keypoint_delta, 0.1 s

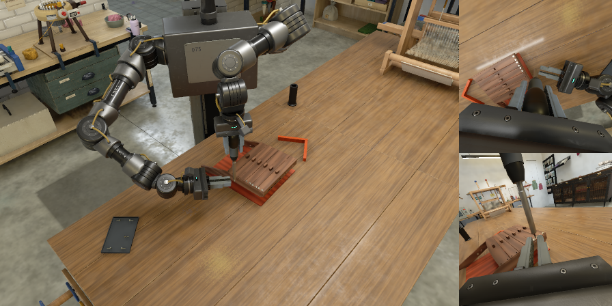R -32 878 844, 98 9 17, 17 2 -99, 9. L -6 732 847, 0 100 0, -98 0 -17, 35. Base. Camera 1008, -2 66 75, 100 3 0

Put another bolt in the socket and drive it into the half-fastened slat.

R473493492499510502499519494 L507504513510501502491501499 B500500500
